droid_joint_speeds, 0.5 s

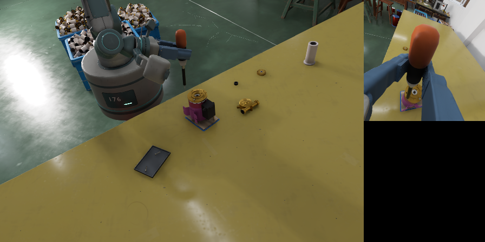R joints -18 14 129 75 71 34, 335 339 277, -28 87 -41, 94 34 8, 28. Torso joints 109. Base. Camera 1142 394 781, -70 -10 -71, -1 99 -13

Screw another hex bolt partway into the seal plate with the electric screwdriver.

[-0.04, 0.15, -0.08, 0.03, 0.13, 0.05, 1.00, 0.000, 0.000, 0.000, 0.000]
